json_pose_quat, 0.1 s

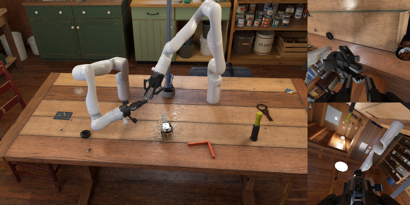R 431 -117 1004, -35 89 30, -87 -19 -45, 15. L 407 -87 1041, 48 -41 -77, 3 89 -45, 25. Camera 1814 136 2060, -79 -11 -60, -11 99 -4
{"right": {"position": [0.431, -0.117, 1.004], "rotation": [0.603, -0.556, 0.203, 0.535], "gripper": 0.015}, "left": {"position": [0.407, -0.087, 1.041], "rotation": [0.247, -0.042, 0.941, -0.228], "gripper": 0.025}}

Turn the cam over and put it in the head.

{"right": {"position": [0.431, -0.117, 1.003], "gripper": 0.005}, "left": {"position": [0.408, -0.089, 1.040]}}
